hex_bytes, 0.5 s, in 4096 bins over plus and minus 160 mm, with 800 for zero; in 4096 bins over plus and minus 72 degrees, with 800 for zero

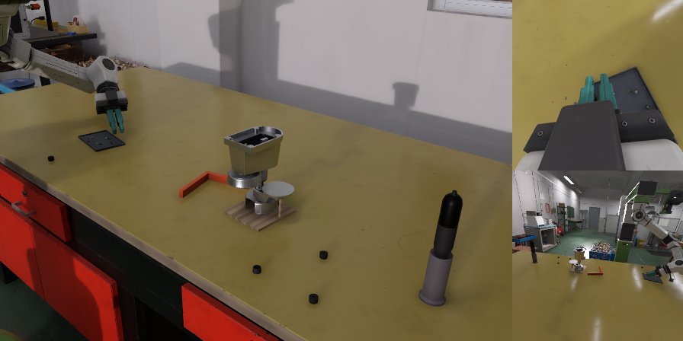R -421 534 1428, 33 64 -69, -90 0 -44, 11. Base. Camera 1346, 1 43 90, 100 -2 0

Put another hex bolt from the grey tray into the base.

6DA8FB86A7F080280DE22800800800
